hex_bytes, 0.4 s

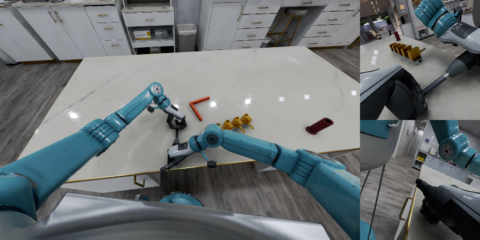R -26 536 134, -20 93 -31, -98 -17 11, 0, tips 67 95 79, 22 36 74, 5 35 72. L -15 537 310, -1 89 -45, -100 0 2, 0, tips 17 -41 105, 19 -54 107, 7 -44 70. Base. Camera 533, 0 82 57, 100 0 0

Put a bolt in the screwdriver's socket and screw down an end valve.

800800800800800800FFF800800800800800800800800800800800800800800800FFF800800800800800800800800800800800800
